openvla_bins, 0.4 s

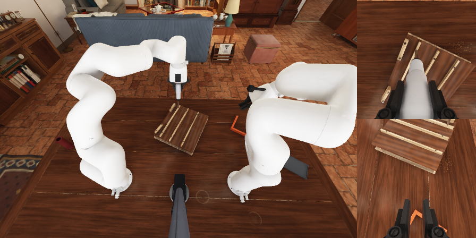R 370 -76 733, -64 44 63, 3 -81 59, 17. L -1 -202 819, 0 58 81, 100 2 -2, 34. Camera 799, 0 -59 -81

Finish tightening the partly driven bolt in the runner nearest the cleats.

128 128 128 128 128 128 48 129 123 125 129 120 116 0
